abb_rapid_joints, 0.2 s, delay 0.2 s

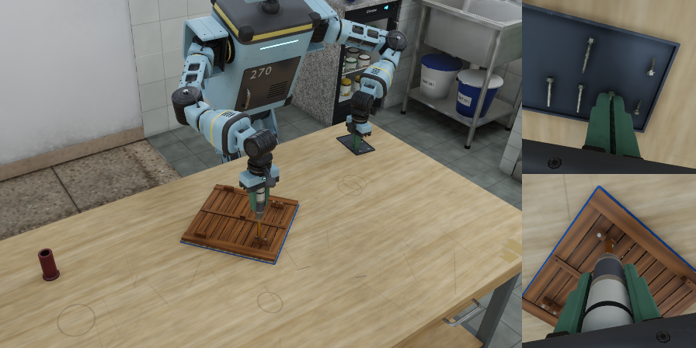R joints 97 43 -76 61 -101 90 17, 612 -392 174, 2 0 -100, 2 -100 0, 31. L joints 91 60 -111 123 -120 65 154, 335 277 15, 0 0 -100, 99 -11 0, 2. Torso joints 459. Base. Camera 1628 -1096 1143, -67 47 -57, 56 83 3
T_ROB_R: MoveAbsJ [97.3,42.8,-75.6,61.4,-101.2,89.5,16.6], vmax, fine, tool0;
T_ROB_R: g_MoveTo 31.3;
T_ROB_L: MoveAbsJ [91.1,60.3,-110.8,122.8,-120.3,65.4,154.4], vmax, fine, tool0;
T_ROB_L: g_MoveTo 1.8;
Set_torso [458.7];
Set_base [0.0,0.0,0.0];

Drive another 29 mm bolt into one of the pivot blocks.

T_ROB_R: MoveAbsJ [96.8,43.9,-75.5,62.8,-101.1,89.3,16.9], vmax, fine, tool0;
T_ROB_R: g_MoveTo 1.4;
T_ROB_L: g_MoveTo 0.0;
Set_base [0.1,-0.1,0.0];
